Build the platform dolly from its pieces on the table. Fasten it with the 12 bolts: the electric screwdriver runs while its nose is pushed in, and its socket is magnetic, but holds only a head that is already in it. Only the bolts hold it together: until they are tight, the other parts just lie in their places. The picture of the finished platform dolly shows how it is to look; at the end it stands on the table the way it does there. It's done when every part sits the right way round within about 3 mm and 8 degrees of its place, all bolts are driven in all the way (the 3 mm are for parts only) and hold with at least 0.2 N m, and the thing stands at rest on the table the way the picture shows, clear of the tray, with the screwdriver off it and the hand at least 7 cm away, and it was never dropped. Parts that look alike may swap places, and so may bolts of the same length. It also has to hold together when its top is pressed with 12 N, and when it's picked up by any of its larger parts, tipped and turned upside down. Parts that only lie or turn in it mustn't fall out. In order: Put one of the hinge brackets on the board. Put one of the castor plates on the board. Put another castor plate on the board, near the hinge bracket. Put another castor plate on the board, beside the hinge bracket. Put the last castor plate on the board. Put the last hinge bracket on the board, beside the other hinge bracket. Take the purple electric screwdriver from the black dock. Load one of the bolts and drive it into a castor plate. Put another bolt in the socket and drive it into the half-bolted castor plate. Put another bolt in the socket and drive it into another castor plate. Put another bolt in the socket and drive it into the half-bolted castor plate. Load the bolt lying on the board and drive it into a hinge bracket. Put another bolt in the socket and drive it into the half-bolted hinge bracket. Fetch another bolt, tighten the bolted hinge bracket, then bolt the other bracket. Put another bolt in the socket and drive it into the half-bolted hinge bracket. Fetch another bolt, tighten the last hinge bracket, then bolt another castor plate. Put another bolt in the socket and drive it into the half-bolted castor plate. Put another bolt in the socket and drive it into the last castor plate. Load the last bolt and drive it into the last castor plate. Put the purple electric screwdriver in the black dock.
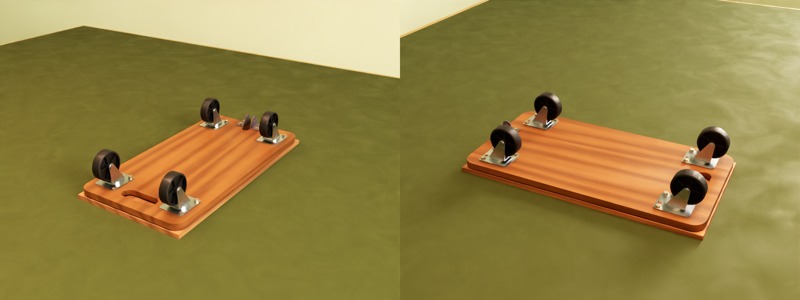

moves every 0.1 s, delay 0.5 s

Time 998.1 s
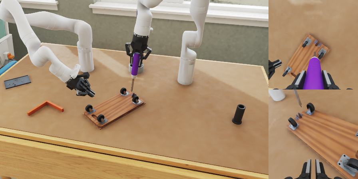C535 R443701523566575507487521403008e345602564 L505655531487599498597513478036e583545559

R454501523509516510500 L500509500
R452501522509516510500 L500503500
R452501523508516510500
R452501524507517510500
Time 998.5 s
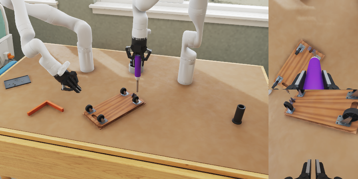C535 R422702533556583506463532413008e344589579 L507662535496600499598504479036e578546553

R452501523507517510500
R452501522507518510500
R453500522506518510500
R452500523505518510500
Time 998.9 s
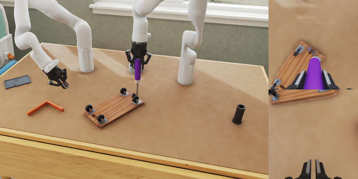C535 R402702543545589505439535429008e348578591 L507666535495600499598504478036e576547551

R452501524504518509500
R452501524504518509500 L499499500500500499500
R452501523504518510500
R453501523503518510500e506494511
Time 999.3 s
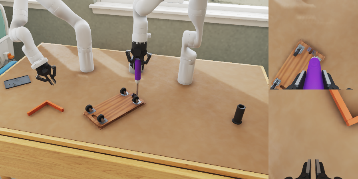C535 R382703553534594504418531452008e354569601 L507666535495600499598504479036e577547551

R453502524502518509500
R452502524501519509500 L501499500
R453501523501519509500
R458504521501517508500
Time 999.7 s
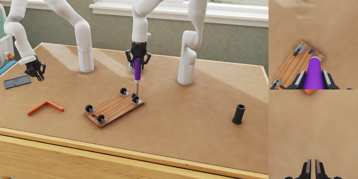C535 R361703563522598502405522477008e359564608 L507666535496600499598504478036e576547550

R465508517500514507500
R475514512500510506500
R486517507500505504500
R495516502500502502500
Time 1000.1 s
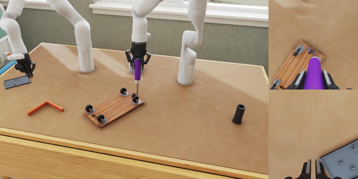C535 R341704573509600500401509505008e361562612 L507666535496600499598504479036e576547550

R499511501
R501505499
hold
R500500500
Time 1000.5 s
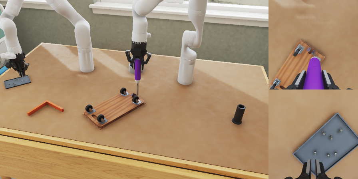C535 R328708580501600499403501523008e359563613 L507666535496600499598504479036e576547550

hold
hold
hold
hold
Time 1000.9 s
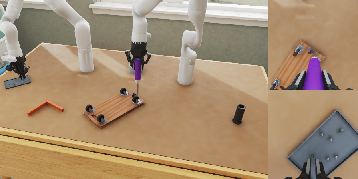C535 R327712580500600499403500525008e357566612 L507666535496600499598503478036e576547550

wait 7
R500501500500499500500 L499500500
R500503500500498500500 L499501501
R500505500500498500500 L499501502
R500507500500498500500 L499501501
R500507500 L499501500
R501506500 L500501500
L500501500
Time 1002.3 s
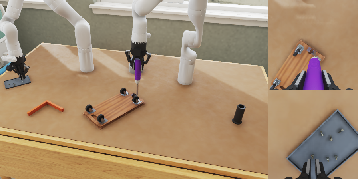C535 R327712580499600500403500523008e357566611 L507666535496600499598504479036e576547550

L500501500
L499501500
L499501501
hold
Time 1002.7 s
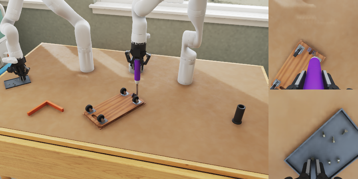C535 R327715581499600500402500521008e355567611 L507667535496600499598503478036e575548549

L500500500
hold
hold
hold
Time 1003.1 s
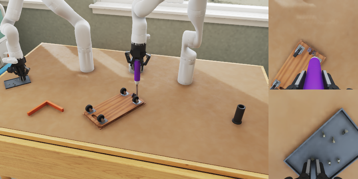C535 R327715580499600500402499521008e355567610 L507668535496600499598503479036e575548549

hold
hold
hold
hold
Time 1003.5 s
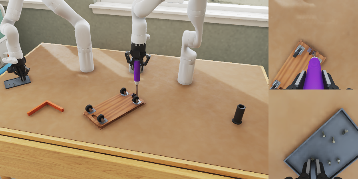C535 R327715580499600500402499521008e355567610 L506669535496600499598504479036e575548549

hold
hold
hold
hold
R501502500500500499492
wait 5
L500500500
L500500499
hold
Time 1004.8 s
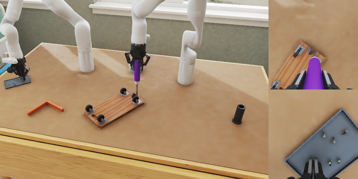C535 R327715580500600500402500521002e354568611 L506669535496600499598504479036e575548549

L500499500
L501499501
L500500501
hold
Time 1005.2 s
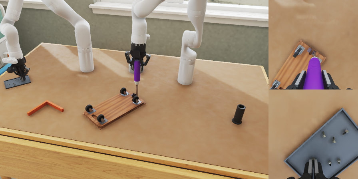C535 R327715580500600499402500521002e354568611 L506669535496600499598504479036e575548549

hold
L500500500
hold
L500501500
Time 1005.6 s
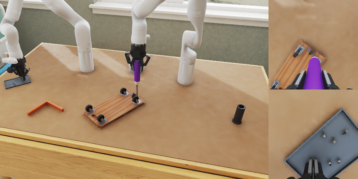C535 R327715580500600499402500521002e354568611 L507669535496600499598503479036e575548548

hold
hold
hold
hold
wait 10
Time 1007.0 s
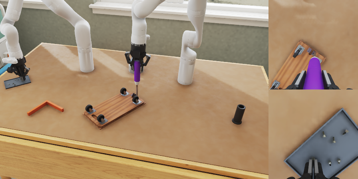C535 R327715580500600499402500521002e354568611 L507669535496600499598503479036e574548548

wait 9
R500499500
R500496500
R501489500500499500500
R504480498500498500500
R511477495500496498500
R519478490500492496500
R530484486500488494500
R539490481500485493500
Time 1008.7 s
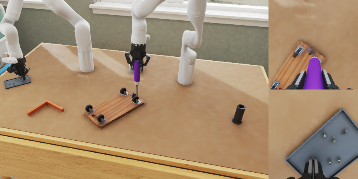C535 R327714580500600500402500521002e355567611 L506669535496600499598503479036e574548548

R546496479500483492500
R548498477500482491500
R548498478499482491500e493505494
R548498479498482490500 L500502500
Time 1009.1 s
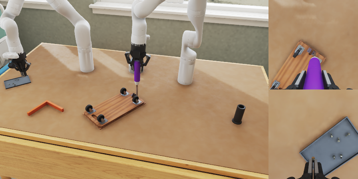C535 R333705577503600499401503512002e361562614 L507669535496600499598503479036e574548548

R548497479497482490500 L499504500
R548497478496482490500 L499505500
R548497478496483490500 L500505499
R547497478496483491500 L500505499
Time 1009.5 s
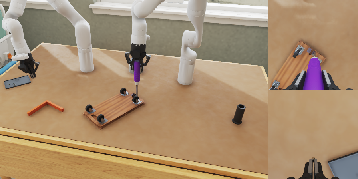C535 R352702568514599502402514487002e363561611 L507669535496600499598503478036e574548548

R547497477495483491500
R547498477494483490500
R546498477494483490500
R546497477493483490500
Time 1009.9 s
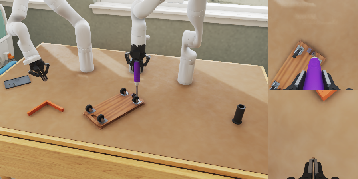C535 R375701558528596503413527458002e358565606 L506670535497600499598503478036e574548547

R547497478493484490500 L500504500
R547497479493485490500
R547497478492485490500
R547497477491485490500 L500504500
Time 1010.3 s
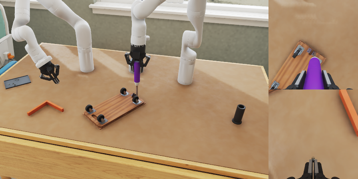C535 R395700548540592505431534436002e354570598 L506670535497600500598503478036e574549547

R547497477491485490500e488529471
R547498478490485490500
R547498478490485490500
R548497478490486490500 L500504500
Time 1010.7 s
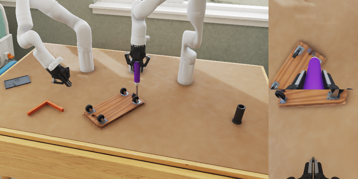C535 R413699540550586506450534420002e350576590 L506670535497600500598503479036e574549547

R547497478489487490500
R547497478489487490500
R546497477488487490500 L500504500
R545498479488488490500
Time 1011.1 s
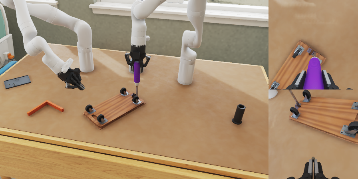C535 R433698530560579507475528407002e346588578 L506670535497600500598503479036e574549547

R541502481490490491500 L500504500
R535507484492493494500
R527514489495496496500 L500504500
R519521494497498498500
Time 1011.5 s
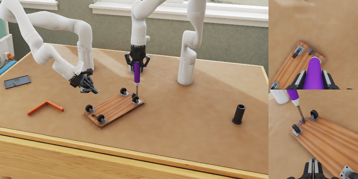C535 R453696521569571509498515401002e346601563 L506671535497600500598503478036e573549547

R513523497 L500504500
R509521498
R506517499 L500504500
R502513499
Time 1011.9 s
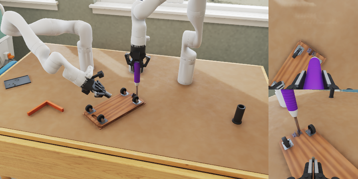C535 R471699513576565510513500401002e351616547 L506671535497600499598503478036e573549547

R500510500 L500504500
R500507500
R500506500
R500504500
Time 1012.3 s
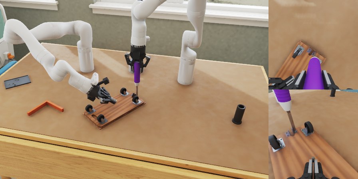C535 R475707512576564510514499401002e354622542 L506671535497600500598503478036e573549547

hold
hold
hold
hold
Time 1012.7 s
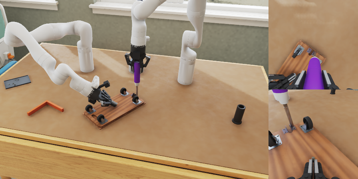C535 R476711512576564510514499401002e354625541 L506671535497600499598503479036e573549547

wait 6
L500503500
L500500500
L500497500
L500494500
L499492500
L498489499
L496491497
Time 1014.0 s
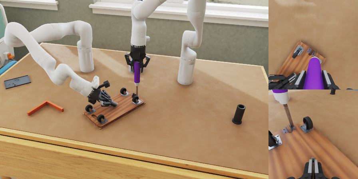C535 R476711512576564510514499401002e354625541 L506671535497600500598503479036e573549547

L495496494
L494500494
L496501496
L498501498
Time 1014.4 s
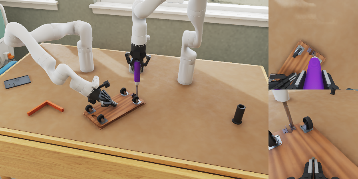C535 R476711512576564510514499401002e354625541 L507669535496600499598504478036e575548548

L499500499500500501500
hold
hold
hold
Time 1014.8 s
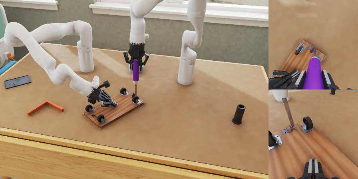C535 R476711512576564510514499401002e354625541 L504667533496600499598504479036e574549547

hold
hold
hold
hold
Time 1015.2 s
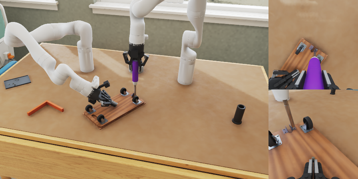C535 R476711512576564510514499401002e354625541 L504668533496600500598504478036e574549546

hold
hold
L500501500
L500502500
